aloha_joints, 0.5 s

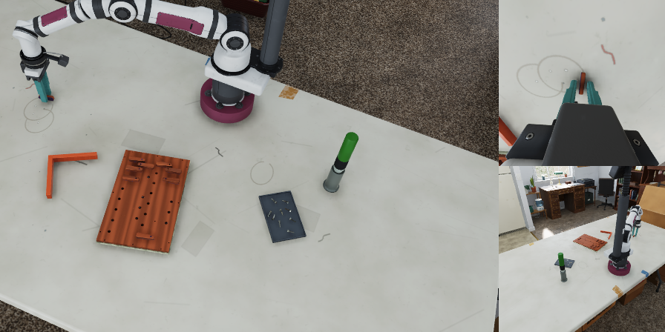R joints 65 69 49 -20 73 -10, 238 -499 20, 0 0 -100, -97 -26 0, 20. Camera 1062 356 1255, -56 -13 -82, -37 92 11
[1.128, 1.211, 0.848, -0.348, 1.272, -0.176, 0.25]

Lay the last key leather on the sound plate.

[1.220, 1.169, 0.919, -0.098, 1.226, -0.774, 0.73]
